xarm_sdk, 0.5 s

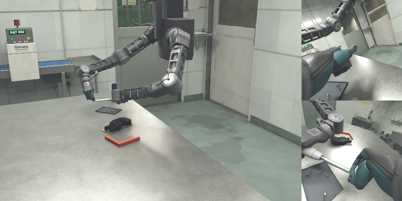R 557 82 79, -26 13 -96, 15 98 9, 0, tips 17 40 106, 19 53 108, 7 45 63, -10 43 55. L 350 94 42, -29 -42 -86, 12 88 -47, 0, tips 67 -94 79, 21 -44 82, 5 -42 78, -11 -41 74. Base. Camera 699 2073 700, -24 -92 -30, -97 26 -1
right.set_servo_cartesian([557.2, 81.9, 79.0, 174.4, -15.9, 173.0])
right.set_gripper_position(0)
right.move_thumb(17.5, 40.3, 105.9)
right.move_index(18.9, 53.4, 107.7)
right.move_middle(6.9, 44.9, 62.6)
right.move_ring(-10.1, 42.8, 55.5)
left.set_servo_cartesian([349.6, 94.1, 41.6, -151.5, -11.4, 165.8])
left.set_gripper_position(0)
left.move_thumb(66.8, -94.4, 79.0)
left.move_index(21.5, -44.3, 82.1)
left.move_middle(4.7, -41.9, 77.5)
left.move_ring(-11.4, -40.7, 73.7)
base.move(0.0, 0.0, 0.0)

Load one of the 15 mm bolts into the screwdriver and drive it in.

right.set_servo_cartesian([556.0, 82.3, 78.3, 174.4, -15.9, 173.0])
right.set_gripper_position(2)
right.move_thumb(20.8, 51.3, 99.8)
right.move_index(22.1, 41.5, 98.7)
right.move_middle(6.9, 44.7, 63.3)
right.move_ring(-10.1, 42.8, 55.4)
left.set_servo_cartesian([352.5, 96.2, 44.9, -151.6, -11.1, 166.1])
left.move_thumb(65.1, -95.5, 79.9)
left.move_index(21.6, -44.0, 77.4)
left.move_middle(4.7, -42.7, 73.2)
left.move_ring(-11.5, -41.7, 70.6)
